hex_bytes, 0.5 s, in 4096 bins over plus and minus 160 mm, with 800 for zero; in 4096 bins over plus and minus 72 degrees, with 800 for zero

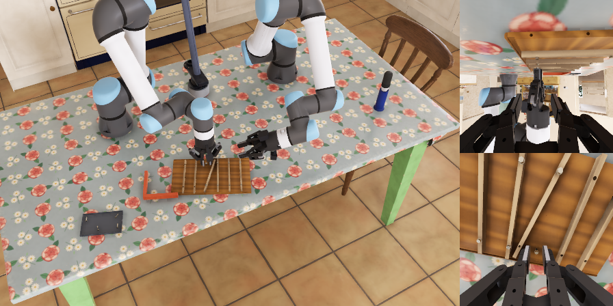R -113 1351 1215, 0 100 -1, -97 0 -26, 20. L 34 1298 1221, -93 37 0, 0 -1 -100, 48. Camera 2151, -1 73 68, 100 1 0

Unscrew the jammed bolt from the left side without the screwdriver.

7F97FD7F47FD800AA5E7180080080080080080070B
